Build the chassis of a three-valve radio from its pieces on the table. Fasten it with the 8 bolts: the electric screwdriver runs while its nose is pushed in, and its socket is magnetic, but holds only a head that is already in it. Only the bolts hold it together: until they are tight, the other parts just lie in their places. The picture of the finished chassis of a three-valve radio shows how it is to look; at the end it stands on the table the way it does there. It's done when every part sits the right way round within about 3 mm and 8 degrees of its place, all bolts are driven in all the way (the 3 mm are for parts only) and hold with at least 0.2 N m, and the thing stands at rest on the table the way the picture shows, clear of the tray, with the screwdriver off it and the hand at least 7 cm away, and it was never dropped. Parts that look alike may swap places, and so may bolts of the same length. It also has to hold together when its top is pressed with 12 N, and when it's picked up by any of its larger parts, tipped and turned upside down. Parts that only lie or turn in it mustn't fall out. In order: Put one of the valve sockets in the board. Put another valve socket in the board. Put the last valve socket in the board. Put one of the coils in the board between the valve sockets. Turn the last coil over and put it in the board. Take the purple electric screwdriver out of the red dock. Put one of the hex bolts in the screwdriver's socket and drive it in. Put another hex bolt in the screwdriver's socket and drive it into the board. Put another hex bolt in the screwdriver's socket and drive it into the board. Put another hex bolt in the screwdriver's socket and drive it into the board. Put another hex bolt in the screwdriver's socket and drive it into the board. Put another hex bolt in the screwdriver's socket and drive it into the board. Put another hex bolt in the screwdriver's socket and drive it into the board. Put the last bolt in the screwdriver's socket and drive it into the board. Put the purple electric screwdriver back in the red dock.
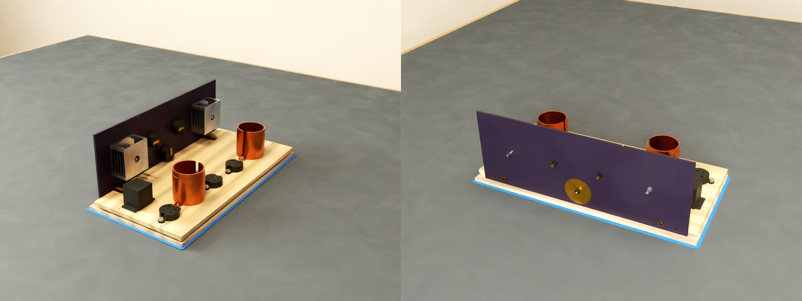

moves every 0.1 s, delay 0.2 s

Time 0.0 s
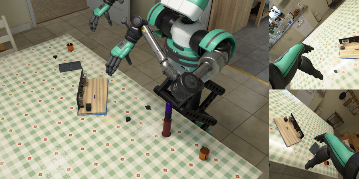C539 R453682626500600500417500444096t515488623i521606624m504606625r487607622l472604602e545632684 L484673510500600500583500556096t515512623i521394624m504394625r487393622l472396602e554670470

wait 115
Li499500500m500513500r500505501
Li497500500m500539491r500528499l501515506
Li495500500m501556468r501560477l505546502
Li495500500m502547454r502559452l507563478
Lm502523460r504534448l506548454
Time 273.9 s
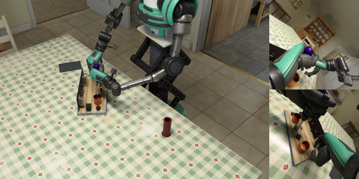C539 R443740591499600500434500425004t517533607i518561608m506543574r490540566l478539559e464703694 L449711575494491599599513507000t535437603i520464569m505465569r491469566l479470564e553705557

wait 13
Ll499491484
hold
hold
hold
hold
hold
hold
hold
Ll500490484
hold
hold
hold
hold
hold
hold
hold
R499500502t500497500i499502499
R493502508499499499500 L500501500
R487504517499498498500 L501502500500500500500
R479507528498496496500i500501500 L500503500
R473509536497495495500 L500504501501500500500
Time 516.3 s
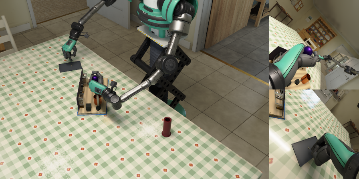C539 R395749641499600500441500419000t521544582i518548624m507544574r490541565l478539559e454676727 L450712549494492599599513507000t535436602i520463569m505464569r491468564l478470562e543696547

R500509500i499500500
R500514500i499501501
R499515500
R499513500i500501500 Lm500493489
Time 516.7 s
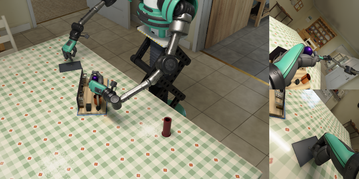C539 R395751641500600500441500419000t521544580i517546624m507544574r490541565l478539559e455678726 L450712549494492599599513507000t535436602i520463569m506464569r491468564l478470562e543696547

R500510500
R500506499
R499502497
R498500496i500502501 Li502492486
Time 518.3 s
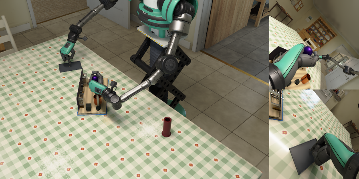C539 R392748636499600500441499419000t521544580i518547624m507544574r490541565l478539559e452678724 L450712549494492599599513507000t535436602i520463569m505464569r491468564l478470562e543696547

R500494499
hold
hold
hold
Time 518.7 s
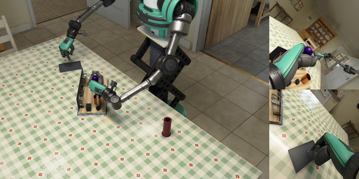C539 R392743636499600500441500419000t521544580i518547624m507544574r490541565l478539559e452676724 L450712549494492599599513507000t535436602i520463569m505464569r491468564l478470562e543696547

Rt500500502i499503501
Rt500499516i498516504 Ll499491486
Rt497483536i497530504
Rt495455541i498548500l501500500
Rt495450527 Lm501493489
Rt497462508i500530495
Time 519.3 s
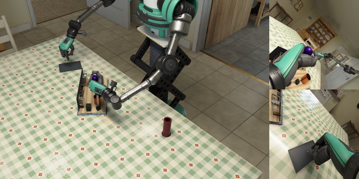C539 R392743636499600500441500419003t519538606i515567629m507544574r490541565l478539559e452676724 L450712549494492599599513507000t535436602i520463569m505464569r491469564l478470562e543696547

Rt499481498 Li500492486
Ll500491487
Rt500495499 Lm500493489
Li501492486
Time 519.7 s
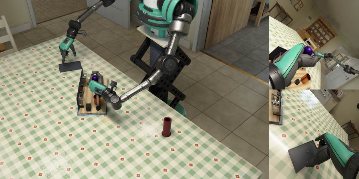C539 R392743636499600500441500419068t515491624i515604624m507544574r490541565l478539559e452676724 L450712549494492599599513507000t535436602i520463569m506464569r491469564l478470562e543696547

Rt500504501i500499500 Lr498490490
R494499502t500512501i500494501
R486498505t500512501i500489501
R475497507t500511500i500485497
R467497509t500510494i500486492
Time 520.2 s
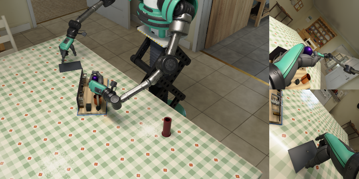C539 R389743637499600500441500419058t515498624i515598625m507544574r490541565l479539559e451676724 L450712549494492599599513507000t535436602i520463569m506464569r491469564l478470562e543696547

R467497509t500512487i500487485 Lm499493489r499490491l501491486
R474497507t501511484i501489486
R485498504500500500500t501509487i502490491
R494499502t501511493i502490496
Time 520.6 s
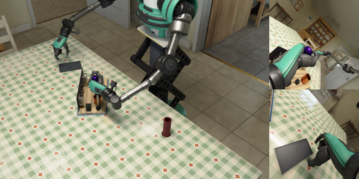C539 R378742640500600500441500419036t515511616i515581614m507544574r490541565l479539559e448677719 L450712549494492599599513507000t535436602i520463569m505464569r491469564l478470562e543696547

Rt501510497i501490499
Rt501511499i501488500 Lm500493489
Rt501508500i501495500
Ri501495500
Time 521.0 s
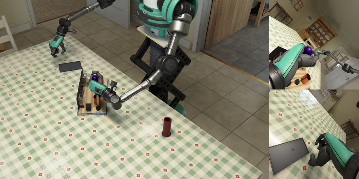C539 R375741641500600500441500419018t517523606i517568607m507544574r490541565l479539559e448677718 L450712549494492599599513507000t535436602i520463569m505464569r491469564l479470562e543696547

Rt500504500i500497500 Ll500491487
Rt499498500i500498500
Rt500502498i501492497m500500498r500500499l500500498
Rt501508496i502488494m500500497r500500497l501500497
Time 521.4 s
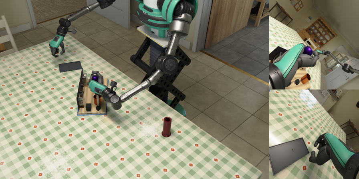C539 R375742641500600500441500419007t517531606i518562608m507544574r490541565l479539559e448677718 L450712549494492599599513507000t535436602i520463569m505464569r491469564l479470562e543696547

Rt502513494i503486493m500500497
Rt502512495i502492496m500500497r500500497l501501497
Rt500497502i498510505m500500503r500500502l500500502
Rr500499503
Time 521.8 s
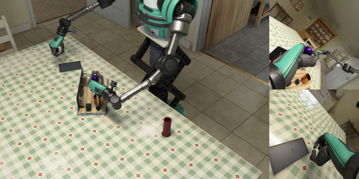C539 R375742641500600500441500419000t518538602i521550602m507544571r490541563l479539557e448677718 L450712549494492599599513507000t535436602i520463569m505464569r491469564l478470562e543696547

Rt499494503l500500503
Rt499497502r500500502l500500502
Li502492486
hold
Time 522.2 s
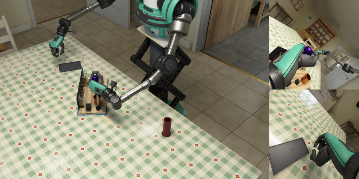C539 R375742641500600500441500419004t517533606i518560608m507544574r490540566l479539560e448677718 L450712549494492599599513507000t535436602i520463569m505464569r491469564l479470562e543696547

Lm501493489
hold
Li501492486
Lm500493489
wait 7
Lm499493489
hold
R500501500500503500500t500497500i499503500
R502501499499508501500
R504503499498516501500 Li500492486m500493489
R506504498497524502500 Lr499489492
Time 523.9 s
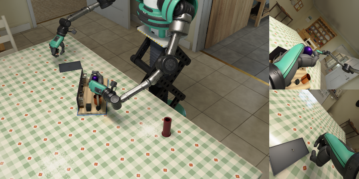C539 R376742641499600499435499424007t517531606i518563608m507544574r490540566l479539560e448677719 L450712549494492599599513507000t535436602i520463569m505464569r491469564l479470562e543696547

R507505498497529503500
R508505497496531503500 Li501492486
R508504497496532503500 Lr499490491
R508505497496533503500
